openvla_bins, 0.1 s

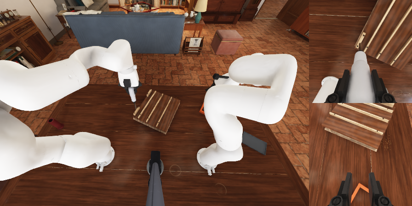R 364 -77 733, -64 44 63, 2 -81 58, 26. L -138 -77 680, 0 59 80, 100 -1 1, 34. Camera 799, 0 -59 -81

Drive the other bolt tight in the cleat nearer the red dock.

128 128 128 128 128 128 75 131 124 130 128 129 129 0
